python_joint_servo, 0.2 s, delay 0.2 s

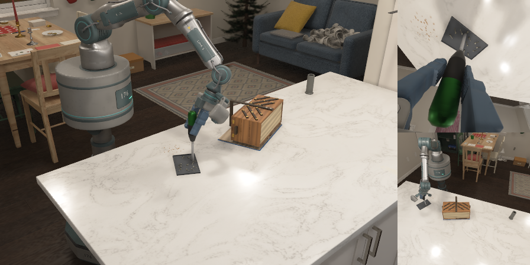R joints 11 62 77 -30 61 139, 593 -218 914, -34 -38 -86, 76 -66 -1, 36. Torso joints 305. Base. Camera 1124 -1556 1674, -31 83 -47, 94 35 -1
arm.servo_j([0.190, 1.079, 1.345, -0.517, 1.062, 2.430])
arm.gripper.move(0.036)
torso.move(0.305)
base.move(0.000, 0.000, 0.000)

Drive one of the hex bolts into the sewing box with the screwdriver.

arm.servo_j([0.189, 1.085, 1.339, -0.519, 1.062, 2.427])
arm.gripper.move(0.000)
